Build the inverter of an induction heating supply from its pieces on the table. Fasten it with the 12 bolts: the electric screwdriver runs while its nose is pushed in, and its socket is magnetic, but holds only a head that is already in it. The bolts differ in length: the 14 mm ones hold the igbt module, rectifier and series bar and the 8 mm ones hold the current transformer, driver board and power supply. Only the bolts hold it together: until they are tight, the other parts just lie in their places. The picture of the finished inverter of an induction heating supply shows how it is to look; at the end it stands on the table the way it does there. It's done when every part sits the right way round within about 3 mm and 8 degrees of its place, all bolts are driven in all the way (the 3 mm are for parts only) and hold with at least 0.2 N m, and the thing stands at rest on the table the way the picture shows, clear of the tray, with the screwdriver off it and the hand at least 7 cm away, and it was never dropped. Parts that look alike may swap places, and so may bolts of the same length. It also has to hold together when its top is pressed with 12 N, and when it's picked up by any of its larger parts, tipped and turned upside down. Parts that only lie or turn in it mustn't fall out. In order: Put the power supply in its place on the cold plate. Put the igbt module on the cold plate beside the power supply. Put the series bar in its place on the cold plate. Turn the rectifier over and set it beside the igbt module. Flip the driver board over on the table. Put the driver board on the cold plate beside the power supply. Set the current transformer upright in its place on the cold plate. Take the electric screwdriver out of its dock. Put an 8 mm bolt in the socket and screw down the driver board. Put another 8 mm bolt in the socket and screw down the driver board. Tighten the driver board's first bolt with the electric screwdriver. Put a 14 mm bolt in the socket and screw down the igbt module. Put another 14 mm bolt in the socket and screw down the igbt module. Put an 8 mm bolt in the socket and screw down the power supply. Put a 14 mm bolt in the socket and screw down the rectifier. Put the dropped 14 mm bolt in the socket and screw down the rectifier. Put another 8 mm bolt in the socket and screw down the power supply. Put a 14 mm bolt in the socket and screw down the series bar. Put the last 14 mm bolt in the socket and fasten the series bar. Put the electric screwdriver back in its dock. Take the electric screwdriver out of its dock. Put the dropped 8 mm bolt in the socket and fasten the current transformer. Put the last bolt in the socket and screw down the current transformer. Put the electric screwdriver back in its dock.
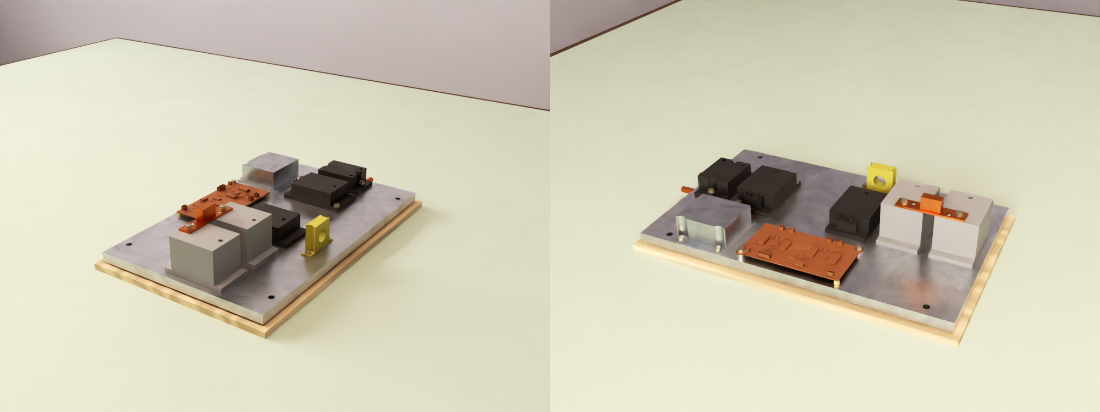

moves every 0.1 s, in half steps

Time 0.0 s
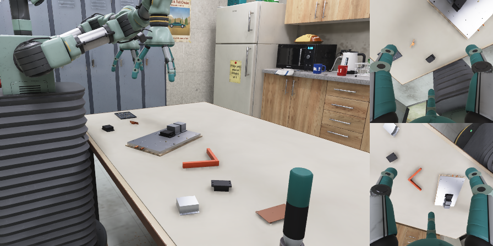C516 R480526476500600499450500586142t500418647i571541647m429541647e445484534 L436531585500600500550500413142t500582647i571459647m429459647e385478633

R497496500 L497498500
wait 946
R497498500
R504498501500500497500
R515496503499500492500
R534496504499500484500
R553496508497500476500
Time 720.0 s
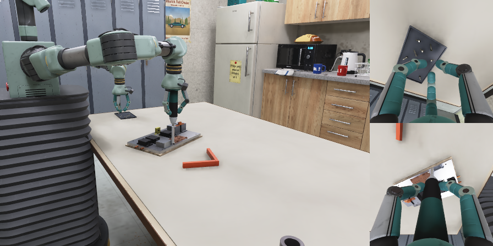C516 R489565518497600507400497502026t500478645i522512646m487509645e452505455 L407595650500600500496500400023t500519647i517491647m482490647e344521679

R492496504 L497510500t500482491i477513486m523513486
R491498506 L497514500t500473483i467519473m532518473
R491498506 L497516500t500474484i470517474m529517475
R491498506 L496518499i473515476m526514477
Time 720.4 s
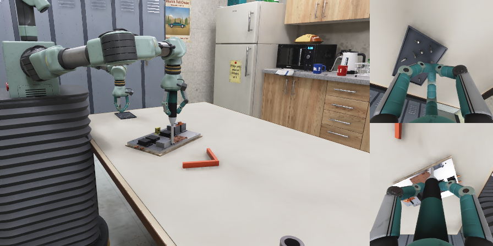C516 R488566519497600507400497502026t500478645i522512646m487509645e452505455 L407597650500600500496500400000t500507642i505498641m495498640e344523679

R493498503 L497518500
R494500501 L497520500
L497520500501500498500t500479485i474514476m525514478
R497500500 L497520500t500480486i474514477m525513479
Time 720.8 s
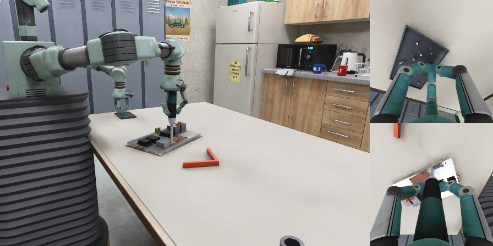C516 R488566520497600507400497502026t500478645i522512646m487509645e452505455 L407601650500600500496500400000t500507642i505498641m495498641e344524679

R497500500 L497516500i475514478
L497512500
R497498500 Lm524513479
L497502500t500481487m524513480
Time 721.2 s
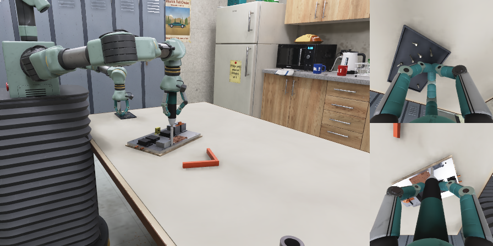C516 R488567520497600507400497502026t500478645i522512646m487509645e452506455 L407603650500600500496500400000t500507642i505498641m495498641e344526679

Li475514479
Lt500484490i479511484m520511485
Lt500480486i474514477m525513479
Lt500478485i473515475m526514477
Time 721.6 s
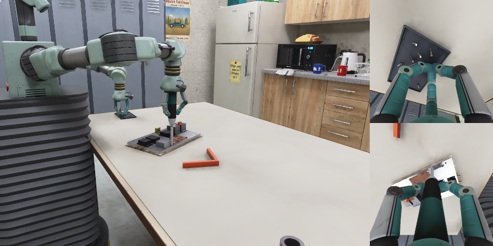C516 R488567520497600507400497502026t500478645i522512646m487509645e452506455 L407603650500600500496500400000t500507643i505498642m495498641e344526679

Lt500478484m527514476
hold
hold
hold
hold
hold
hold
hold
hold
hold
hold
hold
Ri464478473
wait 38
Ri465477473
hold
hold
hold
hold
hold
hold
hold
hold
hold
hold
hold
hold
hold
hold
hold
hold
hold
hold
hold
hold
hold
hold
hold
hold
hold
hold
hold
L498500503
R496496499 L500500507
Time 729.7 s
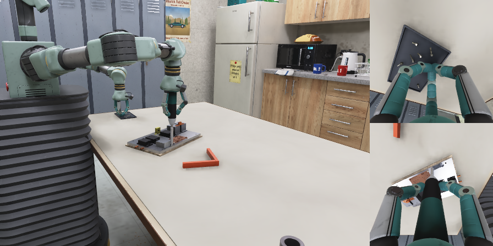C516 R488567520497600507400497502026t500478645i522512646m487509645e452506455 L407603650500600500496500400000t500507643i505498642m495498641e344526679

R496498499 L504500512
L506500516
R497500500 L506498519t500479486i474514477m525513479
R497502500 L506498519t500483489i477512482m522511483
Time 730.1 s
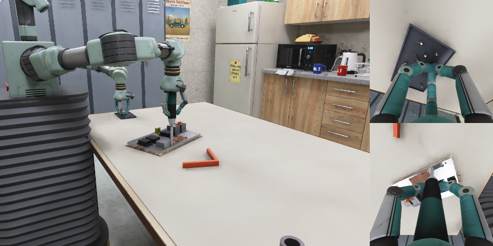C516 R487567520498600507400497502026t500478645i522512646m487509645e452506455 L408603653500600500496500400000t500507643i505498642m495498641e344526679

L506498516t500486491i481510486m518509487
L504498512
Lt500485491i480511485m519510486
Lt500484490i479511484m520510485
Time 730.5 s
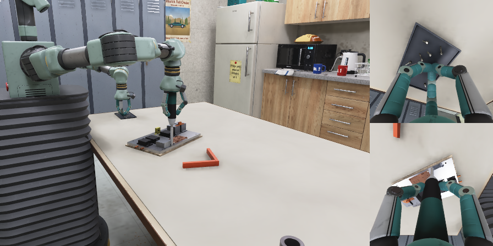C516 R487567520498600507400497502026t500478645i522512646m487509645e452506455 L408603655500600500496500400000t500507643i505498642m494498642e345526679

L499498502i478512483m521511484
Lt500483489
L499492502t500484490i479511484m520510485
L499484502t500485491i481510485m519510486
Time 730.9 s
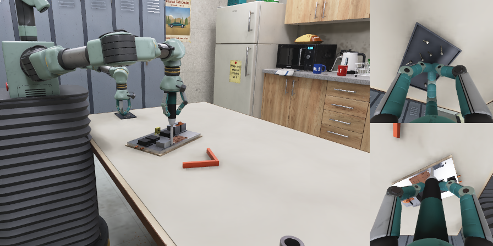C516 R487567520498600507400497502026t500478645i522512646m487509645e452506455 L409603655500600500496500400000t500508643i505498642m494498642e344525679

Ri464478473 L498472499t500493495i489506492m511505493
L498464499t500506501i504497501m496496501
L498460499t500514503i514491504m487491504
L498462499t500514503i514491504m486491504
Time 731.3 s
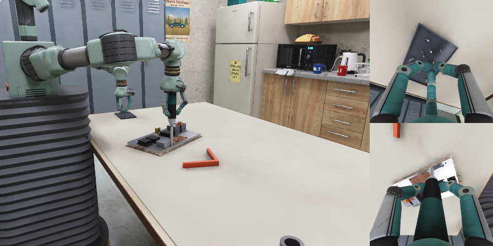C516 R487567520498600507400497502026t500478645i522512646m487509645e452506455 L409598655500600500496500400014t500517645i512493645m488493644e344523679

L498472499
hold
Lm498499501
hold
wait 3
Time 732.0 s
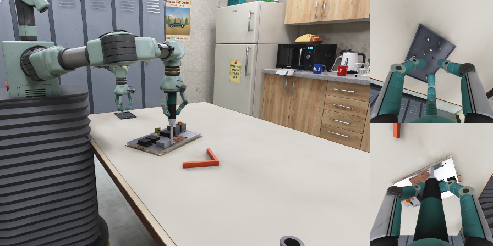C516 R487567520498600507400497502026t500478645i522512646m487509645e452506455 L409595655500600500496500400030t500523646i520489646m480489647e344521679

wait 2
R497496500
R497490500
R497484500
R498478499
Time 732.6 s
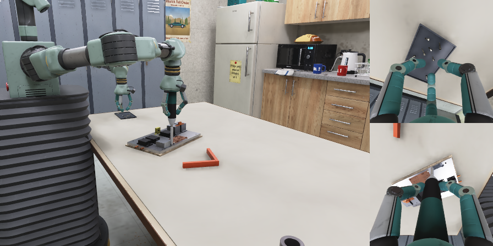C516 R487567520497600507400497502026t500478645i522512646m487509645e452505455 L409595655500600500496500400030t500523646i520489646m480489647e344521679

R498476499
hold
hold
hold
R497494500
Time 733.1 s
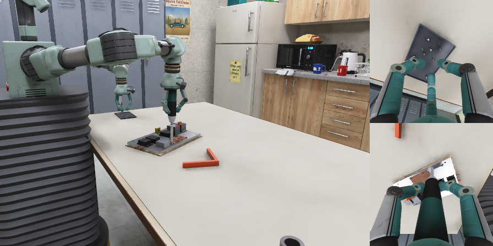C516 R488565520497600507400497502026t500478645i521512646m487509645e452505455 L409595655500600500496500400030t500523646i520489646m480489647e344521679

L497498500
hold
hold
hold
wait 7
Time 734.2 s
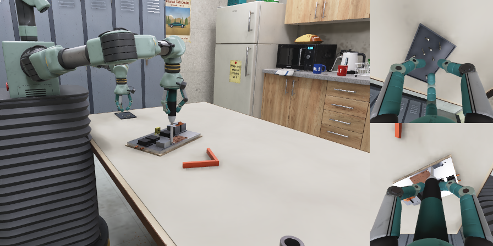C516 R488564520497600507400497502026t500478645i521512646m487509645e452504455 L409595655500600500496500400030t500523646i520489646m480489647e344521679

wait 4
Ri465477473
hold
hold
hold
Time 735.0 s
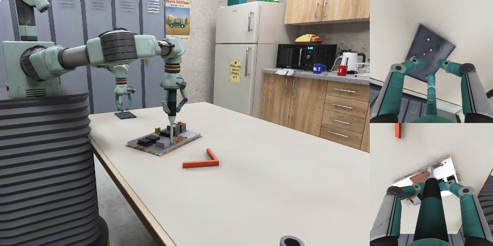C516 R488564520497600507400497502026t500478645i522512646m487509645e452504455 L409595655500600500496500400030t500523646i520489646m480489647e344521679

hold
hold
hold
hold
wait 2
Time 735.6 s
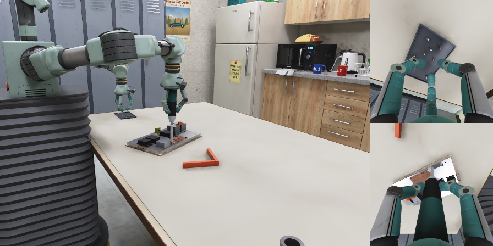C516 R488564520497600507400497502026t500478645i522512646m487509645e452504455 L409595655500600500496500400030t500523646i520489646m480489647e344521679

hold
hold
hold
hold
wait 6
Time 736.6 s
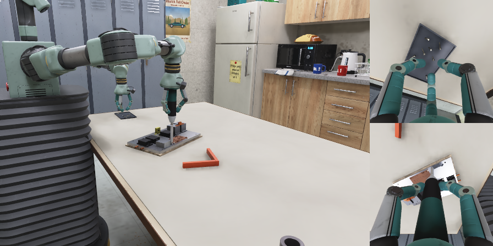C516 R488564520497600507400497502026t500478645i522512646m487509645e452504455 L409595655500600500496500400030t500523646i520489646m480489647e344521679

hold
hold
hold
hold
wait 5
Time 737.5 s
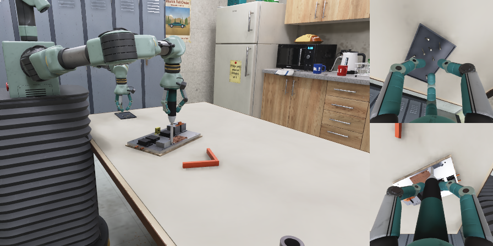C516 R488564520497600507400497502026t500478645i522512646m487509645e452504455 L409595655500600500496500400030t500523646i520489646m480489647e344521679

hold
hold
hold
hold
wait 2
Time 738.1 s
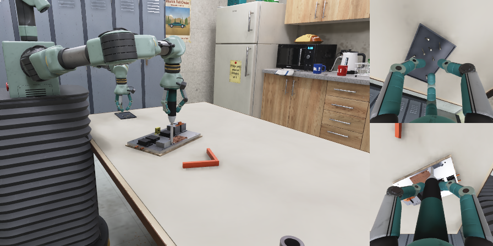C516 R488565520497600507400497502026t500478645i522512646m487509645e452504455 L409595655500600500496500400030t500523646i520489646m480489647e344521679

hold
Ri464478473
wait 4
L496498502500502500500
R498496499 L493498507500506500500
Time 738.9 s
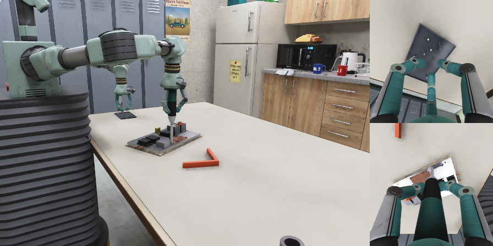C516 R488565520497600507400497502026t500478645i521512646m487509645e452504455 L409595655500600500495500400030t500523646i520489646m480489647e344521679

R501496498 L485498514500514500500
R502498497 L479498522500524500500
R503498495 L470496533500534500500
R502498497 L462496540500542500500
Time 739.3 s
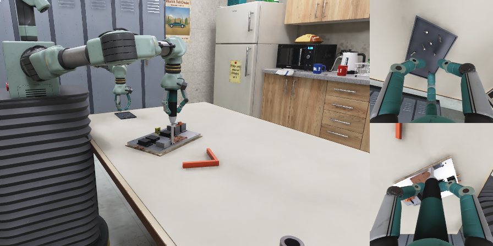C516 R488565519497600507400497502026t500478645i521512646m487509645e452505455 L406595658500600500485500401030t500523646i520489646m480489647e341520680

R502496497502500501500 L461494541500546500500
L462496540500544500500
L468498531500536500500
L476498524500526500500
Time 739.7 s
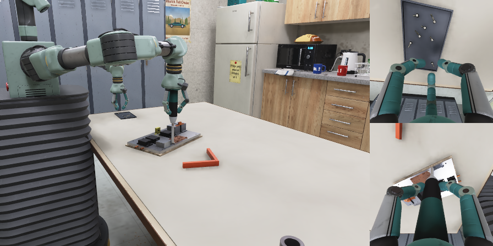C516 R489565519497600508400496502026t500478645i521512646m487509645e452505455 L400595665500600500460500408030t500523646i520489646m480489647e334519682

L484498516500516500500
hold
hold
Ri465477473
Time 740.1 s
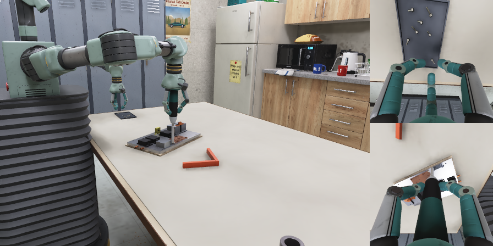C516 R489565519497600508400496502026t500478645i522512646m487509645e452505455 L399595666500600500456500410030t500523646i520489646m480489647e332518682

hold
hold
hold
hold
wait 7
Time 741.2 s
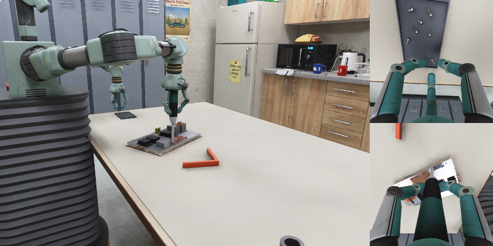C516 R489565519497600508400496502026t500478645i522512646m487509645e452505455 L399595666500600500456500410030t500523646i520489646m480489647e332518682

hold
hold
hold
hold
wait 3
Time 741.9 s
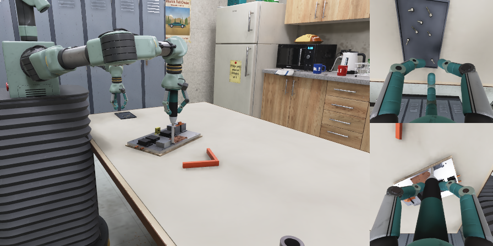C516 R489565519497600508400496502026t500478645i522512646m487509645e452505455 L399595666500600500456500410030t500523646i520489646m480489647e332518682

hold
hold
hold
hold
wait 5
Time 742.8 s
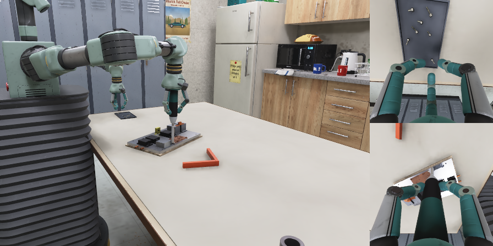C516 R489565519497600508400496502026t500478645i522512646m487509645e452505455 L399595666500600500456500410030t500523646i520489646m480489647e332518682

hold
hold
hold
hold
hold
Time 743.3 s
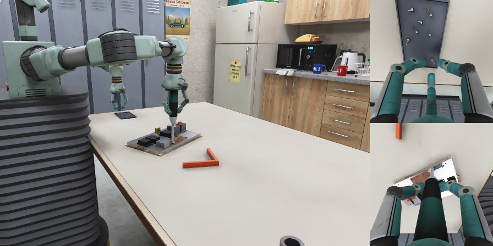C516 R489565519497600508400496502026t500478645i522512646m487509645e452505455 L399595666500600500456500410030t500523646i520489646m480489647e332518682

hold
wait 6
Ri464478473
hold
hold
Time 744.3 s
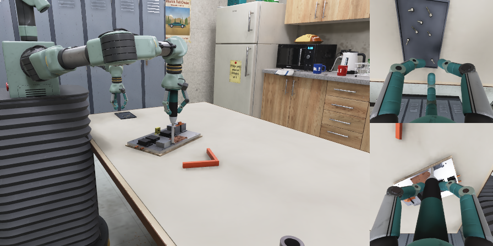C516 R489565519497600508400496502026t500478645i521512646m487509645e452505455 L399595666500600500456500410030t500523646i520489646m480489647e332518682

hold
hold
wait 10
R496496499 Lt500494500i494503500m506503500
R494498501 L498502499i496502499m505503499
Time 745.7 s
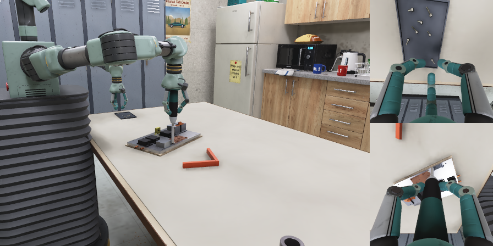C516 R489565519497600508400496502026t500478645i521512646m487509645e452505455 L399595666500600500456500410028t500522647i519489647m481489647e332518682

R492500501 L498506499t500489495i486508493m514508493
R492500501i465477473 L500510500t500479488i473515482m527515482
R493500503 L500514500t500472481i466520471m534520471
R494500501 L500516500t500480487i475514478m525514478
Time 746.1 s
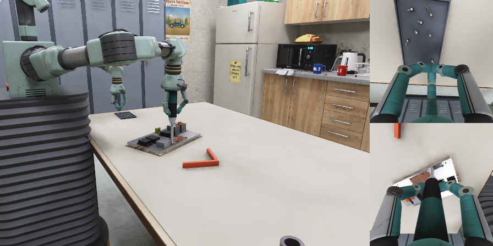C516 R488566519497600508400496502026t500478645i522512646m487509645e452505455 L399596666500600500456500410000t500508641i505498640m494498640e332519682

R494500501 L498518499t500481488i476513479
R496500499 L498518499
R496500499 L498520499m525513479
R497500500 L498520499t500481487i475513479
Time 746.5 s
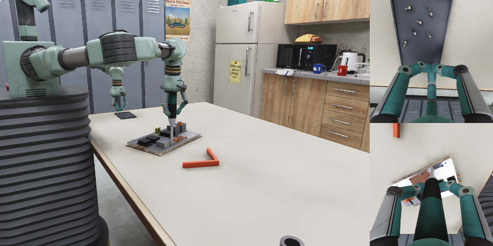C516 R488567519497600508400496502026t500478645i522512646m487509645e452506454 L399600666500600500456500410000t500507641i505498640m495498640e333521682

L498518499
L498516499t500480487m526513478
hold
L497506500t500480486i474514477m526514477
